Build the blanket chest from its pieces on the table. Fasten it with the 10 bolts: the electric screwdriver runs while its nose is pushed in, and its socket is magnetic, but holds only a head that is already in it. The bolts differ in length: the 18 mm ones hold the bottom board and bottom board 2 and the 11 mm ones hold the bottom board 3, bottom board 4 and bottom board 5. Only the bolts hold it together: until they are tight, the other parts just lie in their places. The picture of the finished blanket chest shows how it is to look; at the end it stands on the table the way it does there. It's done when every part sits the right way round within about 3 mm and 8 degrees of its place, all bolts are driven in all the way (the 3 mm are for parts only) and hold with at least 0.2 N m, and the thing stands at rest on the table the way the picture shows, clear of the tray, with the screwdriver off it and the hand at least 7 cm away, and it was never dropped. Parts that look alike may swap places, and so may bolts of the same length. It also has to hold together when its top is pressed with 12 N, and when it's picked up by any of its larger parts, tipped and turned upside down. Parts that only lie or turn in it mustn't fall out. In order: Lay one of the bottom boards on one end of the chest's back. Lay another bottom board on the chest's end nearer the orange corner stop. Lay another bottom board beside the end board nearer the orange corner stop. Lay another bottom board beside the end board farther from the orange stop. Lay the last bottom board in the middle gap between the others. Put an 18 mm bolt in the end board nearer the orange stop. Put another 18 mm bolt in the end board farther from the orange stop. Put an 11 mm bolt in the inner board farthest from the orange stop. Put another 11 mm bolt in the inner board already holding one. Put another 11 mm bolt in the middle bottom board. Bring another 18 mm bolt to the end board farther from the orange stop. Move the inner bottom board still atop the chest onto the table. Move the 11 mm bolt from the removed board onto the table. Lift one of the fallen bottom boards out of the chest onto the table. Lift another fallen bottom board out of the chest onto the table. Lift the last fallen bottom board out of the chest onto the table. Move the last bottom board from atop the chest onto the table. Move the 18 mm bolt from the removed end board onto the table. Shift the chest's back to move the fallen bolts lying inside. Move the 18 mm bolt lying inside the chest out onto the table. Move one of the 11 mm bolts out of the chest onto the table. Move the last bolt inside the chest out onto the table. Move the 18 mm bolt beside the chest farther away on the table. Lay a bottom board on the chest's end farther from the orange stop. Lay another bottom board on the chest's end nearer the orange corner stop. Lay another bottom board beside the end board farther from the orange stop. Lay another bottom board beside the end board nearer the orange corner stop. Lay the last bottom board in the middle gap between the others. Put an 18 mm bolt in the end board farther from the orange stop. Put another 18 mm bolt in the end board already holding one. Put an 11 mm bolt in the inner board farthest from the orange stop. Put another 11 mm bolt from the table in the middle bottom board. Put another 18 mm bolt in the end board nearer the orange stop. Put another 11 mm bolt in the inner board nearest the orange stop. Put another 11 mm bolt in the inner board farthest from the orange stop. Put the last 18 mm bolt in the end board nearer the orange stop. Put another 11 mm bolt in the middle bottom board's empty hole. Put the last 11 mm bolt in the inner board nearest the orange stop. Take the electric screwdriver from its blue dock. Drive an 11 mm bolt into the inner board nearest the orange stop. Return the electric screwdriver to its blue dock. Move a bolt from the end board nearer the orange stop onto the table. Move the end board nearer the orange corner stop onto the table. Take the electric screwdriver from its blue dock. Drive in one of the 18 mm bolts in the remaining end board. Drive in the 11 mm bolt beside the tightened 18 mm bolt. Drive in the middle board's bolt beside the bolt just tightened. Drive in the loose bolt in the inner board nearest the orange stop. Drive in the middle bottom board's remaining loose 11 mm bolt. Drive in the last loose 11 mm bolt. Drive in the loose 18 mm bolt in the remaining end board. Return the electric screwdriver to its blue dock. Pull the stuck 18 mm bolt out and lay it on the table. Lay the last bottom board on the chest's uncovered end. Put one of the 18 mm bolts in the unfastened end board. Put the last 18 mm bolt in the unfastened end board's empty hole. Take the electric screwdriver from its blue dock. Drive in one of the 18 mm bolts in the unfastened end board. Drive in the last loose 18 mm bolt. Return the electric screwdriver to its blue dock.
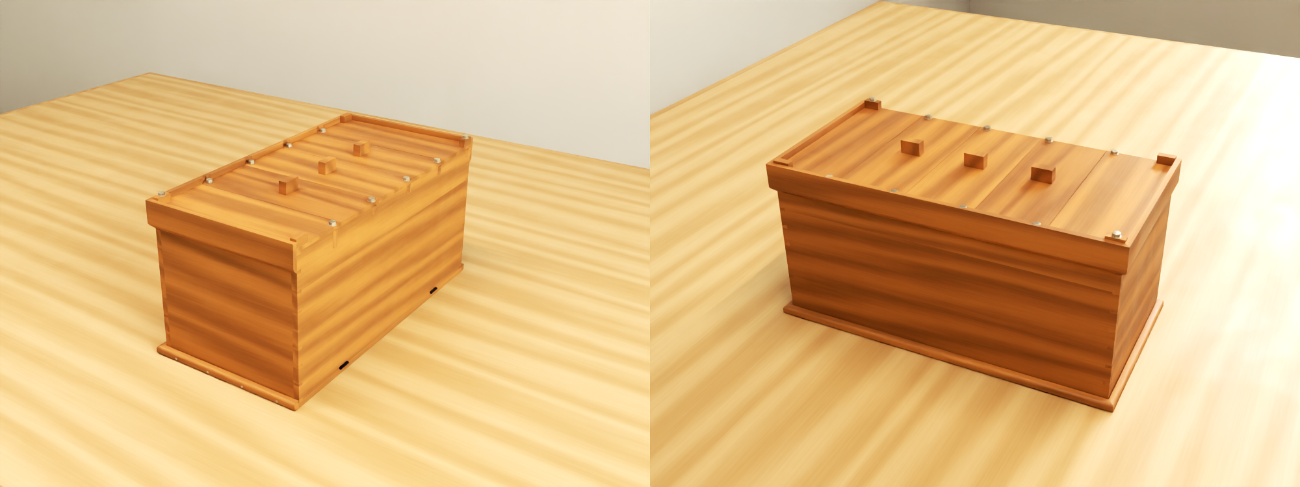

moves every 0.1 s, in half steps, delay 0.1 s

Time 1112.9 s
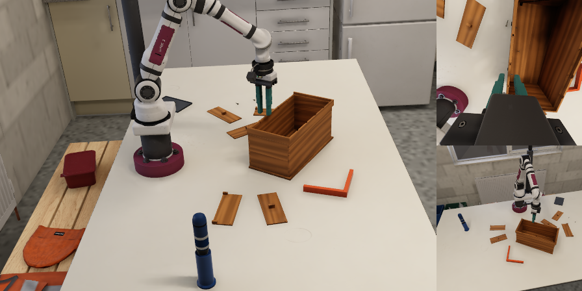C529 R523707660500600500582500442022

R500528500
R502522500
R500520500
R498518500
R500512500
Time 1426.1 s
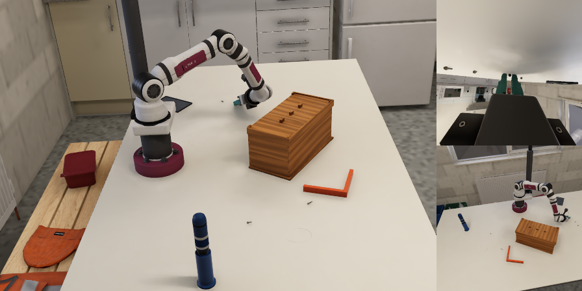C529 R501742765462550578410500456010

hold
hold
hold
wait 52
R500498500
R502494500498500498500
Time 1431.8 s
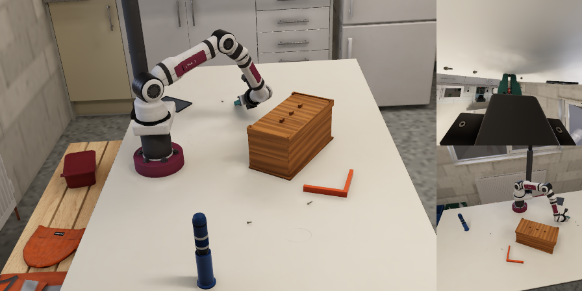C529 R501742765462550578410500456005

R506484494496502492500
R511474483489504485500
R520466467483506477500
R531460452474506467500
R543452436468506462500
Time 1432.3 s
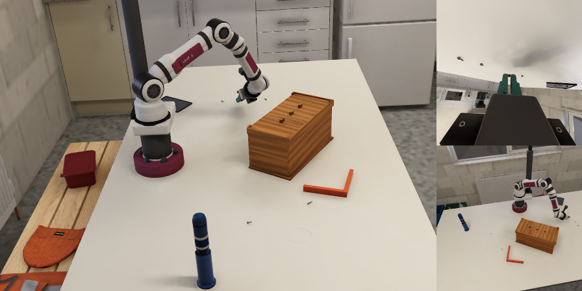C529 R504736760472561574409509459006

R554446423464506462500
R557442415462504464500
R555440413462504468500
R555438411462502472500
R557438411461502474500
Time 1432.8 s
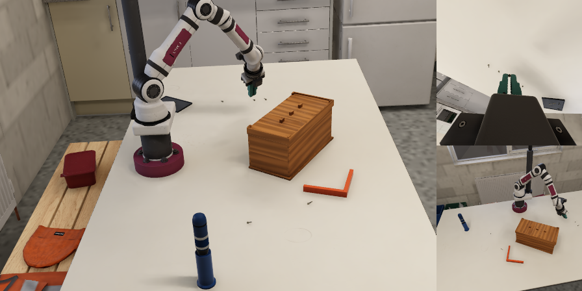C529 R517722740499585552413524458006

R557440411459502476500
R555440413459502478500
R555440409455502482500
R555444405451502485500
R555450401447502487500
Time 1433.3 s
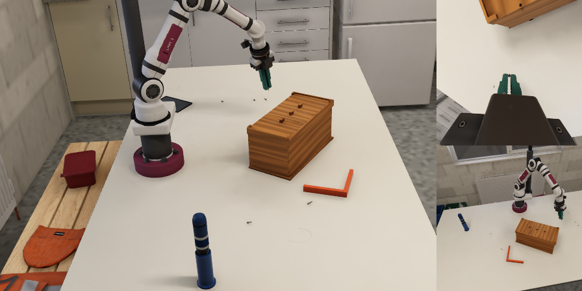C529 R531707717516597520417524450006

R553456403443502489500
R547468413445502491500
R538484428450500495500
R527500446460500498500
R514514465472500500500
